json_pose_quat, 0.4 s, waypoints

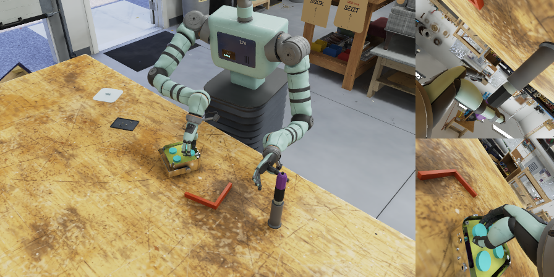R 512 45 74, 3 0 -100, 99 13 3, 26, tips 13 20 104, 21 58 105, 5 58 105. L 566 423 153, 60 80 0, -80 60 0, 81, tips 12 10 103, 20 -89 104, 6 -90 106. Base. Camera 1424 748 1026, -65 -45 -61, -56 83 0
{"right": {"position": [0.512, 0.045, 0.074], "rotation": [0.013, 0.660, 0.751, 0.010], "gripper": 0.026, "thumb": [0.013, 0.020, 0.104], "index": [0.021, 0.058, 0.105], "middle": [0.005, 0.058, 0.105]}, "left": {"position": [0.566, 0.423, 0.153], "rotation": [0.631, -0.319, 0.633, 0.316], "gripper": 0.081, "thumb": [0.012, 0.010, 0.103], "index": [0.020, -0.089, 0.104], "middle": [0.006, -0.090, 0.106]}, "base": [0.000, 0.000, 0.000]}

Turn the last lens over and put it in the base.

{"right": {"position": [0.515, 0.044, 0.063], "rotation": [0.013, 0.659, 0.752, 0.012], "gripper": 0.012, "thumb": [0.014, 0.030, 0.102], "index": [0.019, 0.053, 0.104], "middle": [0.005, 0.054, 0.104]}, "left": {"rotation": [0.633, -0.316, 0.634, 0.313], "thumb": [0.012, 0.010, 0.104], "index": [0.020, -0.089, 0.105], "middle": [0.006, -0.089, 0.106]}}
